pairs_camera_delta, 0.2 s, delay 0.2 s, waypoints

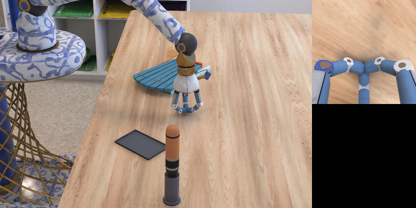R 106 27 1811, 3 88 47, 4 46 -89, 0, tips 0 -8 132, 7 4 132, -7 4 132. Base. Camera 903, 0 -88 -48

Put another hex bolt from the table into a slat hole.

position x=-1 y=-57 z=-9 grip=+1 thumb thumb_x=+0 thumb_y=+5 thumb_z=-3 index index_x=-5 index_y=-3 index_z=-3 middle middle_x=+3 middle_y=-2 middle_z=-2 | base forward=+0 left=+0 turn_left=+0.0
